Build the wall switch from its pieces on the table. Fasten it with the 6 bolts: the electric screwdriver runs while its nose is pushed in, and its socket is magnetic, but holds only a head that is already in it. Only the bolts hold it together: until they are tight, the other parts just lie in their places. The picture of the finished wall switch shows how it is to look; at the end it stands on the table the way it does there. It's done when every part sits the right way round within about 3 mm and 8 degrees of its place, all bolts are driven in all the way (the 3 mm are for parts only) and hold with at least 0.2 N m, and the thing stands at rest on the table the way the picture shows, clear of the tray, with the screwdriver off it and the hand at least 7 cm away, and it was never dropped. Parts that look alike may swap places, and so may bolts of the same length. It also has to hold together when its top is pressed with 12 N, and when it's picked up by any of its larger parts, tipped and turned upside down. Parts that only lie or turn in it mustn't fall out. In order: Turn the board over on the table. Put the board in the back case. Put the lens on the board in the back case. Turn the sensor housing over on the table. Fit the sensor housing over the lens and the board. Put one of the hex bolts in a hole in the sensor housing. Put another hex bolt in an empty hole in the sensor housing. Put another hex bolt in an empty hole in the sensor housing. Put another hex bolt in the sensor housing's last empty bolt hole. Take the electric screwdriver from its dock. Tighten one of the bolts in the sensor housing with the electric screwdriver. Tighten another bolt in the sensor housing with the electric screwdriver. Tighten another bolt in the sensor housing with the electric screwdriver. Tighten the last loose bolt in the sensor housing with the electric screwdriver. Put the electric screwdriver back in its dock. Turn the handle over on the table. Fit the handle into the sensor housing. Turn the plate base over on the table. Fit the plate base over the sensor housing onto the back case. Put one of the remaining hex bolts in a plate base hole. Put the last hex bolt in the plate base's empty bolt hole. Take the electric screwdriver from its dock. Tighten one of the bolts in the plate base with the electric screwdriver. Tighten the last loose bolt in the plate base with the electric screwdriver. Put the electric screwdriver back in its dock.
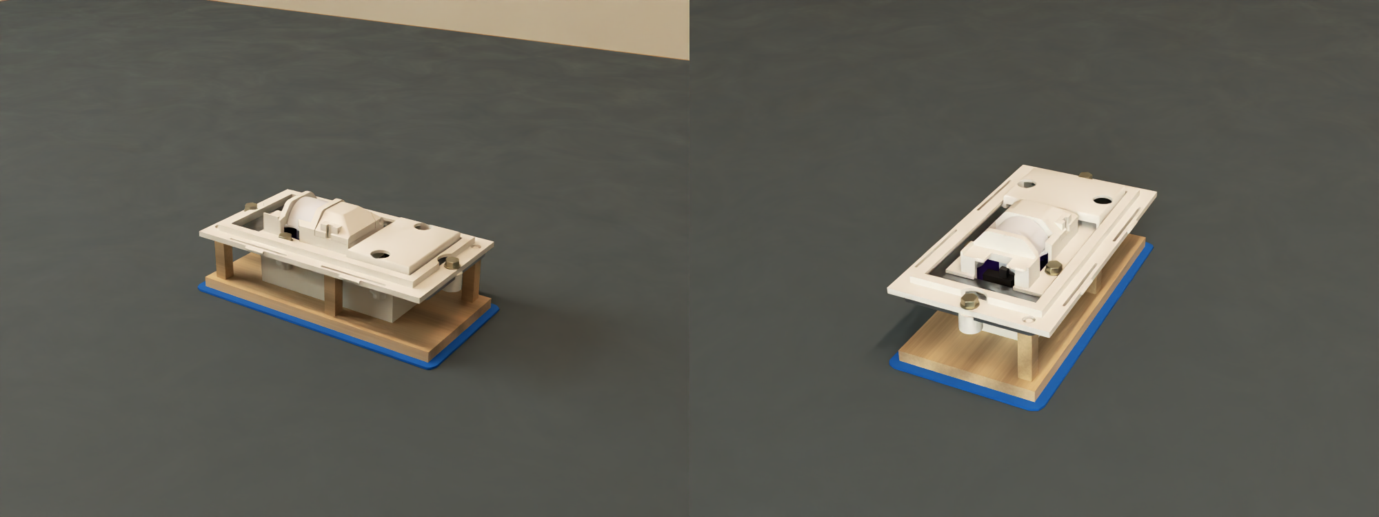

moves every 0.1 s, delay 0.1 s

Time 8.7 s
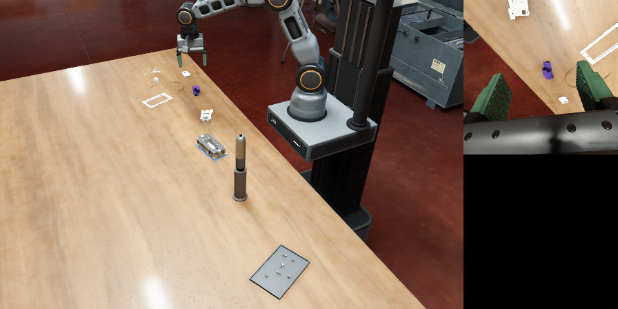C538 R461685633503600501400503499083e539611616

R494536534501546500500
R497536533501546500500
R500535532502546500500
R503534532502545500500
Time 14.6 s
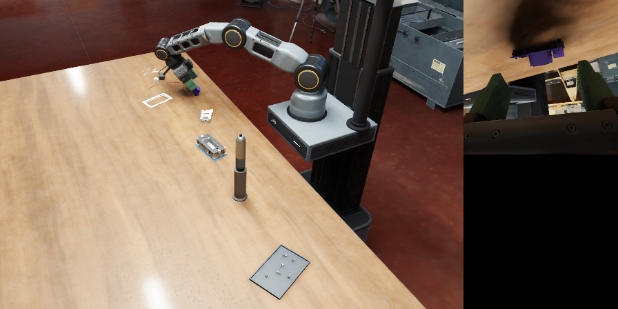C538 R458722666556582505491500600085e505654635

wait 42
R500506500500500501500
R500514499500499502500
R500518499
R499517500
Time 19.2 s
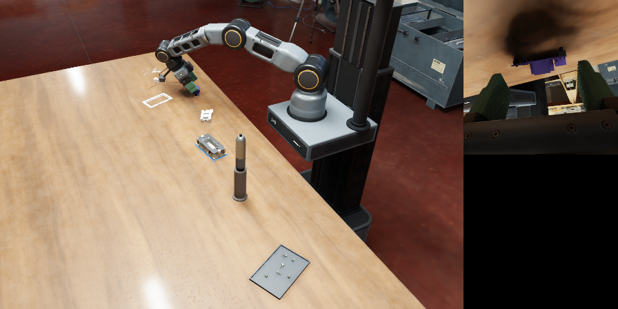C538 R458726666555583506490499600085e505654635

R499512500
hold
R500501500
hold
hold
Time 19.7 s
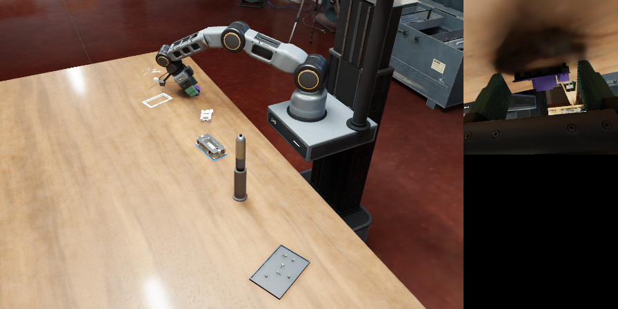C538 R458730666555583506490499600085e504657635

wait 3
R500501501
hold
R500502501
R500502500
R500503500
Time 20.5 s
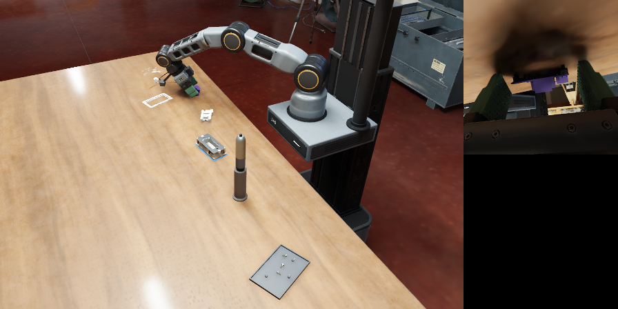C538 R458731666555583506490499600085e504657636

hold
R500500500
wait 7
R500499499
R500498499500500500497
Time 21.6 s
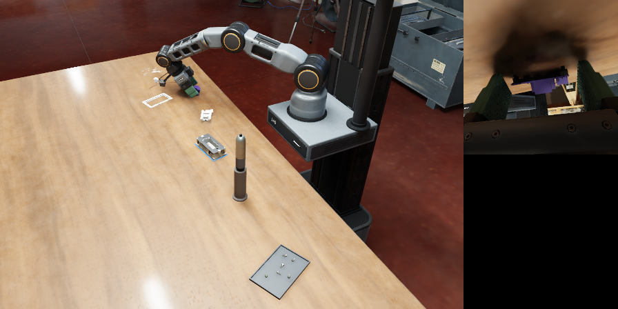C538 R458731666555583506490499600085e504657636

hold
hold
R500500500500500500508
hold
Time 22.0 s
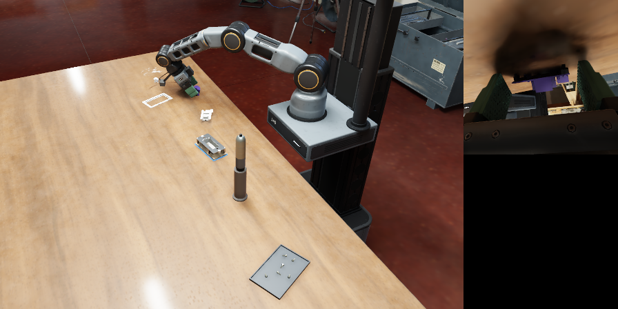C538 R458730666555583506490499600082e504657636

R500500500500500500497
hold
hold
hold
R500500500500500500497
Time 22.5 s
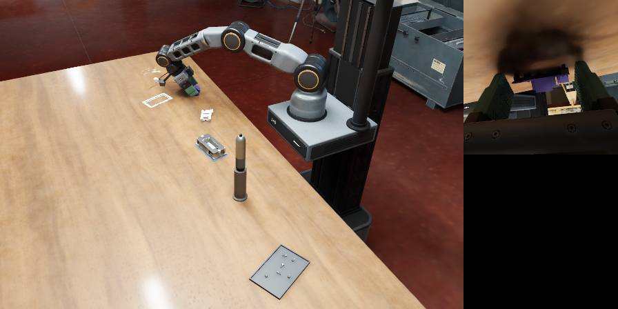C538 R458730666555583506490499600079e504657636

hold
R500500500500500500497
hold
R500500500500500500497
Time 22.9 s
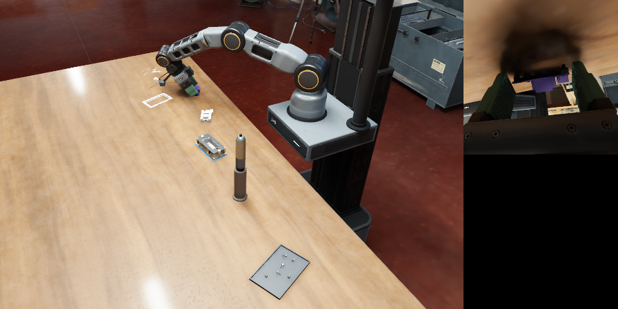C538 R458730666555583506490499600073e504657636

hold
R500500500500500500497
hold
R500500500500500500497
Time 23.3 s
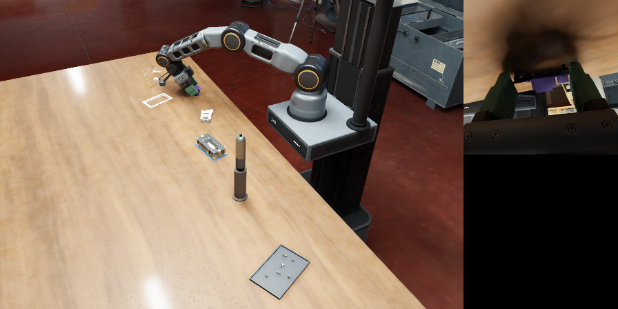C538 R458730666555583506490499600067e504657636

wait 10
R500498500500500504500
R500494500499500511500
R500492500498500519500
R500493500497499528500
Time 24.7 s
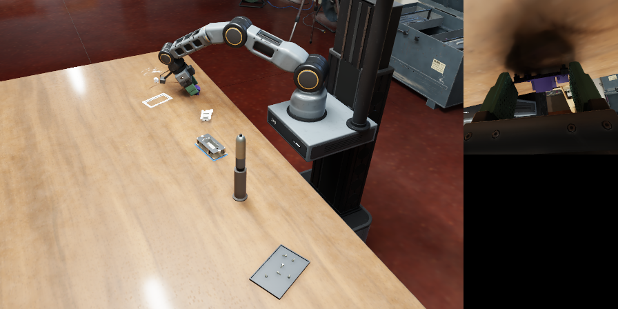C538 R458729666546589505490499600067e506652635

R500495500497500533500
R500495499497500535500
R499497499496500535500
R499498499496500534500
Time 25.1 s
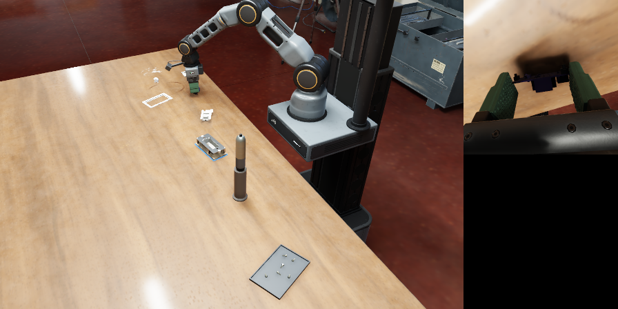C538 R458727665494600499489500599067e522628635

R499498500497500531500
R499499501498500525500
R499500501498500520500
R499500500498500517500
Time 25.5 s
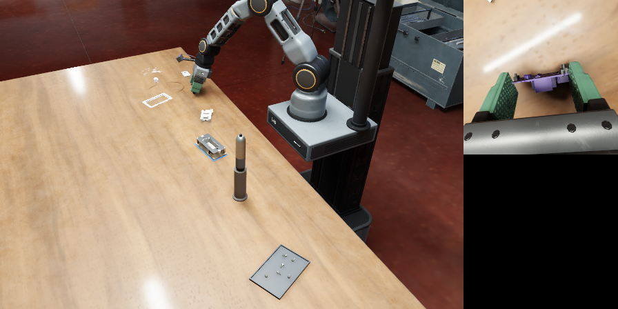C538 R458727665457590495489500599067e530622636

R499500500498500517500
R499499500498500518500
R498499501499500518500
R498498501499500518500
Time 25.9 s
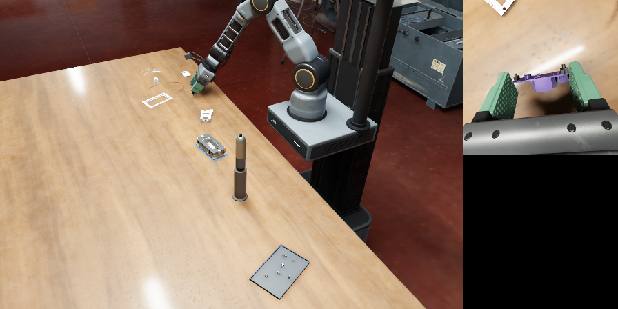C538 R457727665436576493490500599067e532622639

R498499500498500522500
R497499500497500527500
R497500501498500528500
R498501501499500523500
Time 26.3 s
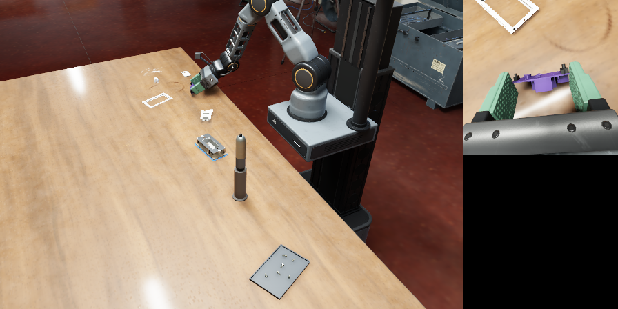C538 R456726665413549491490500599067e530627645

R499500501499500515500
R500500500499500507500
hold
hold
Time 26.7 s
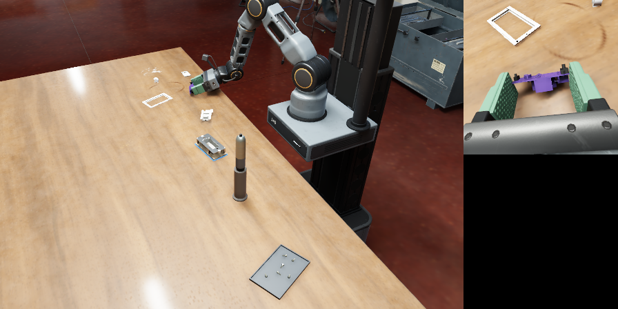C538 R456726665407537491490500600067e528631648

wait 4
R500501500
R500502500
R500502500
R500502500
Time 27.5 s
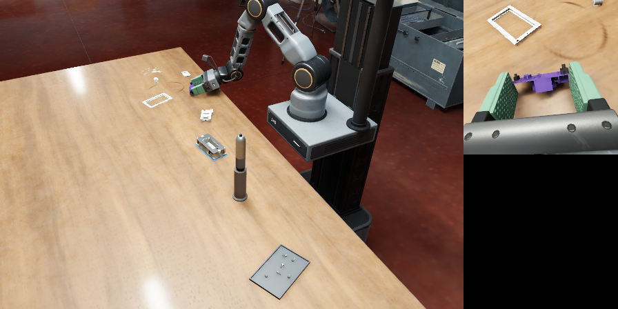C538 R456727665407537491490500599067e528631648

R500502500
R500503500
R500500500
hold
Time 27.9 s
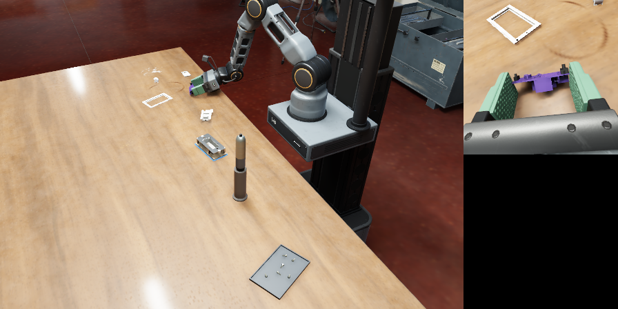C538 R456727665407536491490500599067e528632649

hold
hold
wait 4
R503501500500500496500
R508503501501500491500
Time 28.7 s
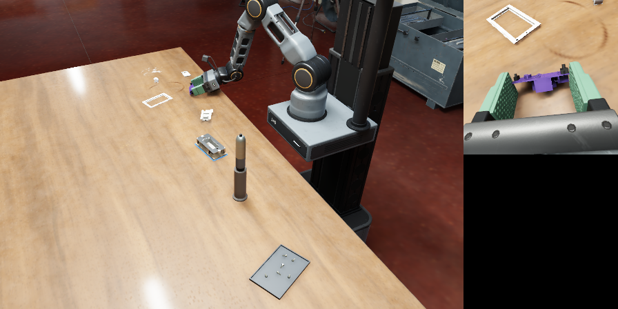C538 R456727665408537491490500599067e528631648

R511504501501500486500
R509504501501500483496
R507503501502500481508
R507503501502500481500
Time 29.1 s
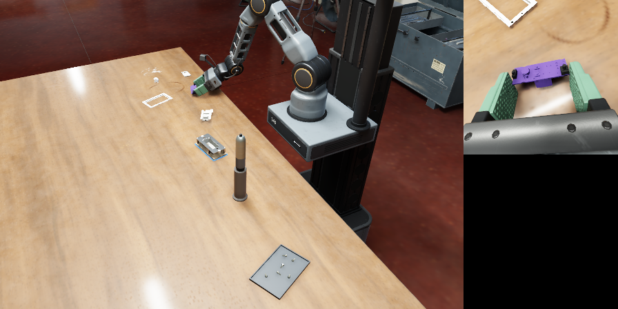C538 R460729666419559491490500599067e531625644

R506503501502500484500
R505503501501500486500
R503502500501500489500
R502501500501500491518
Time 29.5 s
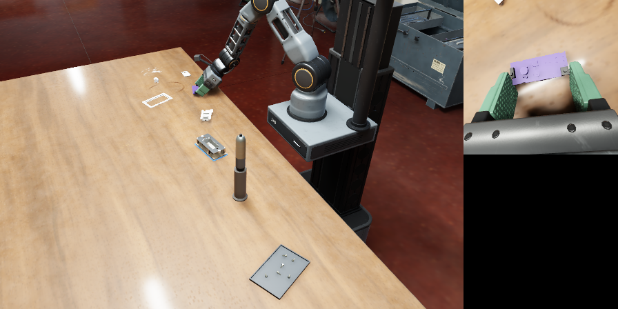C538 R463730666433574493489500599067e533623641

R502501500501500494500
hold
hold
hold
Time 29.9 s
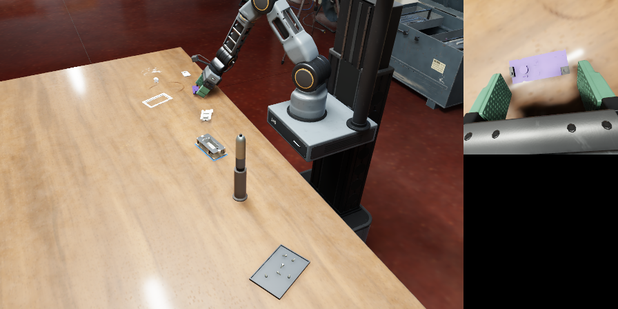C538 R463730666437578493489500599085e533622640

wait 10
R499497500
R498487499501498501500
R494476497504492503503
R487467492510480506500
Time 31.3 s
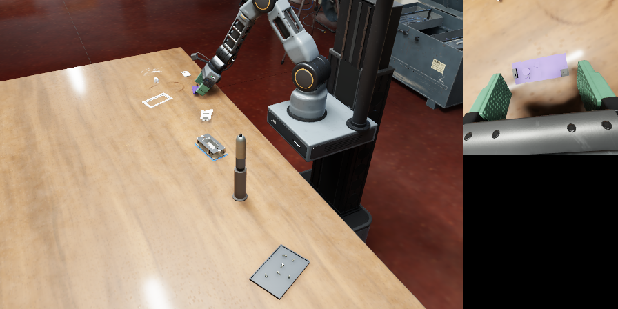C538 R462727666437577493487499599085e533621640

R481463488515470508500
R481464485519464508500
R484469484520463508497
R488473485520463507500
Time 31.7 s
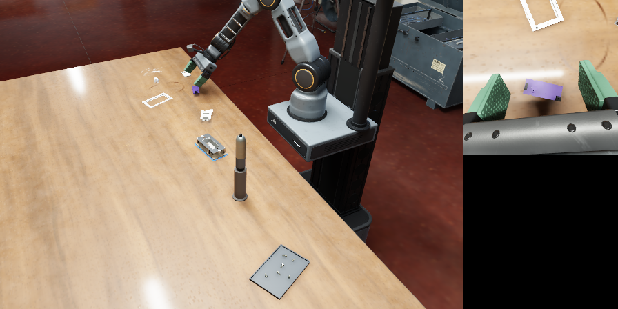C538 R455712660434573481447473581088e537617635

R492477486520464506500
R496480488521463505500
R499485490521464503500
R502489492522464502500
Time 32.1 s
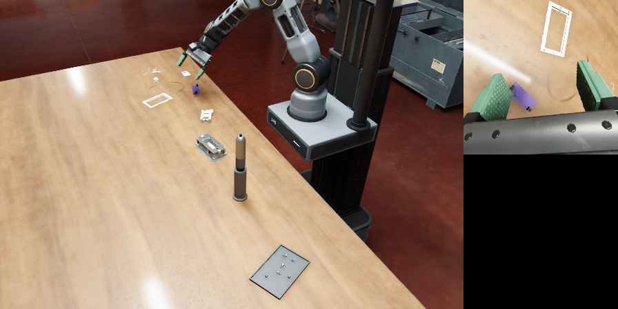C538 R453703655442576470419450531084e538615633

R504493494522464501500
R506498498521464500500
R506502501521463498500
R507507504521463497500
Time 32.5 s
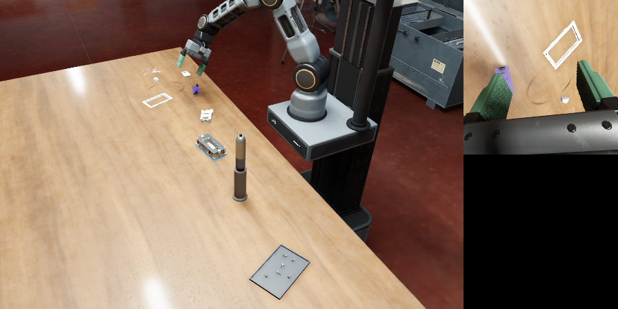C538 R455701653458585468420449469084e538615631

R508510507521463496500
R509513510520463495500
R509516513519463493500
R508520516518463492500
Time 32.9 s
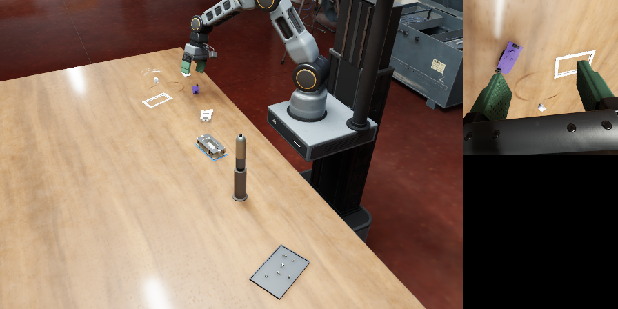C538 R458705657480596479450471419084e534617631

R507522517517464492500
R507522516515467491500
R505519514512473492500
R503515511508480494500
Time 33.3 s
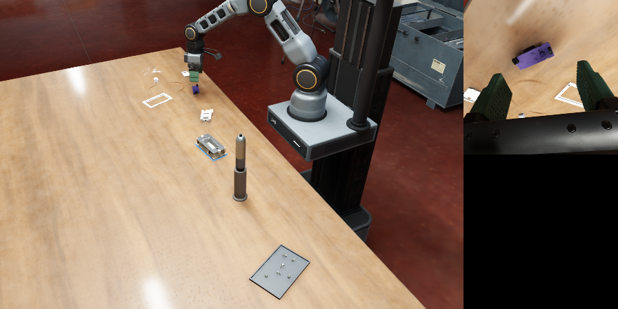C538 R461715665500600497499497400084e527623633

R502510507505487496500
R501505502503494498500
hold
hold
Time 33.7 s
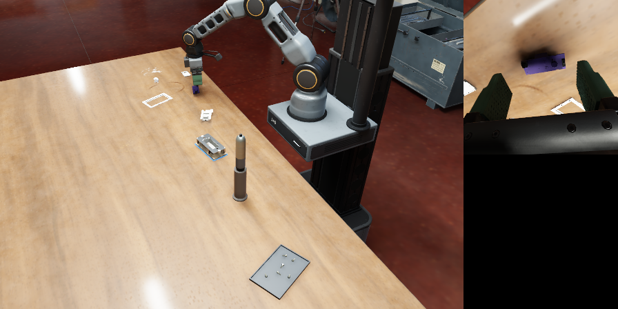C538 R462718666504600502511502401084e525624633

hold
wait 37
R500501500
R498506500499499500500
R497513500498498500500
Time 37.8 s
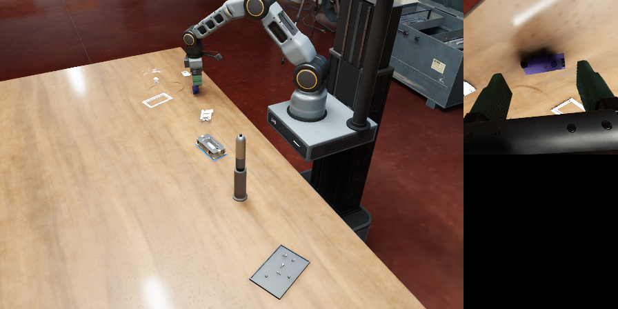C538 R462718666504600502511502401084e525624633

R496518500499498500500
R497518499499498500500
R499517499
R500514500
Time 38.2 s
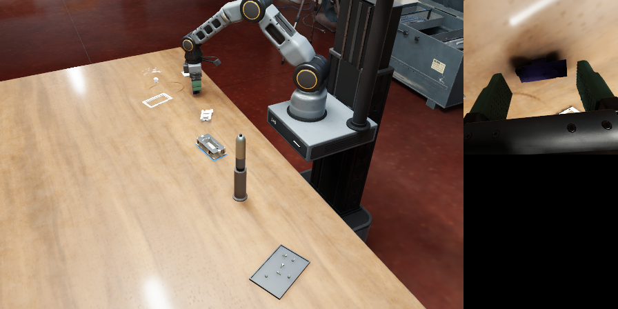C538 R460725666504600500514500401084e522628634

R500509500
R500504500500499500497
hold
R500500500500500500500
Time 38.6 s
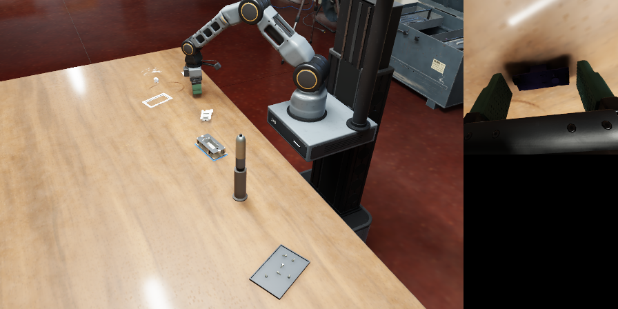C538 R461728666504600500515499401084e521630635

hold
R500500500500500500497
hold
R500500500500500500497
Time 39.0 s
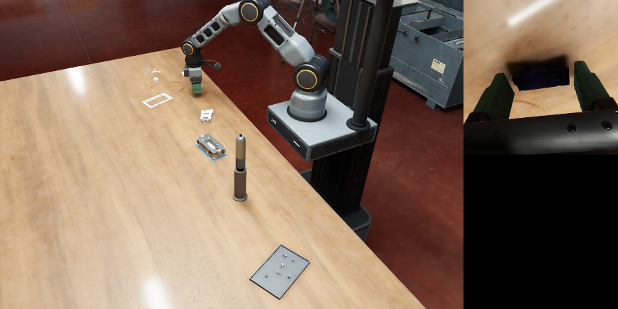C538 R461728666504600500515499401078e521630635

hold
R500500500500500500497
hold
R500500500500500500497
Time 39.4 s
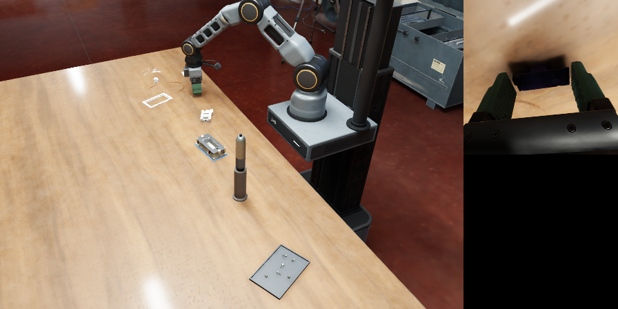C538 R461728666504600500515499401072e521630635

hold
R500500500500500500497
hold
R500500500500500500497
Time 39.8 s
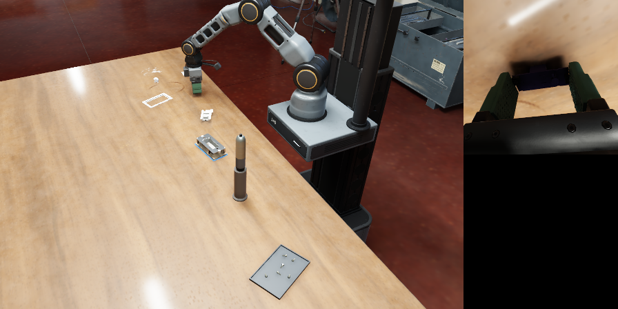C538 R461728666504600500515499401066e521630635

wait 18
R500492499
R500481498
R497473489500499500500
R492472475500497500500
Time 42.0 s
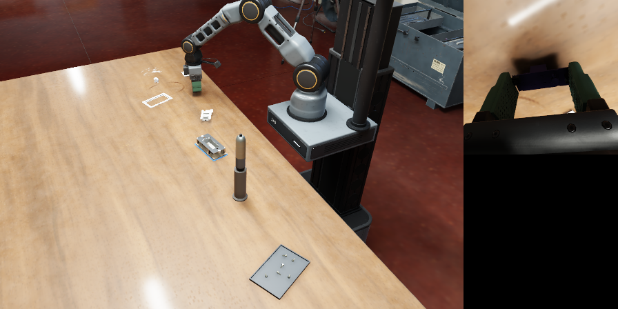C538 R461725666504600500515499401066e522628634

R490480460500495500500
R490489450500494500500
R491495445500494500500
R492496443500493501500
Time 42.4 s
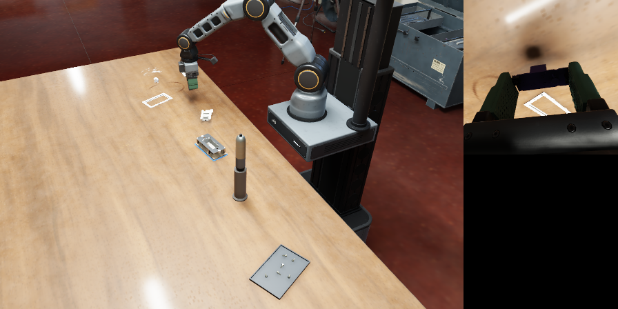C538 R457716651504600501521500402066e524623626

R496496443500493501500
R500496444500493500500
R503497443499493500500
R506497441499493500500
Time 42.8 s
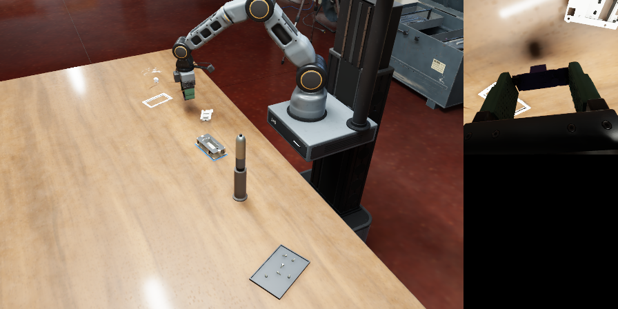C538 R455715627503600502531501405066e525620616

R509496443499493500500
R513496444499493500500
R516497447500493500500
R519498448500493501500
